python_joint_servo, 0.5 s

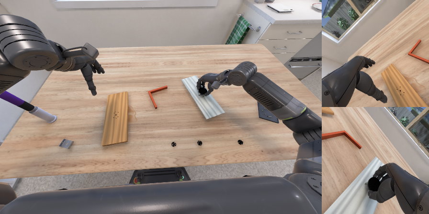R joints 46 59 -42 109 61 -63 12, 501 -269 78, 1 0 -100, 89 45 1, 41, tips 15 18 124, 21 75 126, 3 75 125, -12 67 122, -28 88 110. L joints 85 60 -61 129 65 -94 62, 438 225 241, 0 0 -100, -100 -1 0, 96, tips 15 12 123, 21 -106 124, 4 -106 125, -13 -107 122, -28 -104 102. Torso joints 238. Base. Head -3 53. Camera 110 -5 552, 53 -4 -85, -6 -100 1
right.servo_j([0.802, 1.033, -0.736, 1.901, 1.070, -1.104, 0.208])
right.gripper.move(0.041)
right.move_thumb(0.015, 0.018, 0.124)
right.move_index(0.021, 0.075, 0.126)
right.move_middle(0.003, 0.075, 0.125)
right.move_ring(-0.012, 0.067, 0.122)
right.move_little(-0.028, 0.088, 0.110)
left.servo_j([1.492, 1.048, -1.058, 2.251, 1.139, -1.635, 1.090])
left.gripper.move(0.096)
left.move_thumb(0.015, 0.012, 0.123)
left.move_index(0.021, -0.106, 0.124)
left.move_middle(0.004, -0.106, 0.125)
left.move_ring(-0.013, -0.107, 0.122)
left.move_little(-0.028, -0.104, 0.102)
torso.move(0.238)
base.move(0.000, 0.000, 0.000)
head.move(-0.059, 0.922)

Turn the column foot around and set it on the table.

right.servo_j([0.888, 0.978, -0.742, 1.655, 1.471, -1.160, -0.501])
right.gripper.move(0.027)
right.move_thumb(0.017, 0.044, 0.118)
right.move_index(0.020, 0.059, 0.122)
right.move_middle(0.004, 0.064, 0.121)
right.move_little(-0.028, 0.089, 0.109)
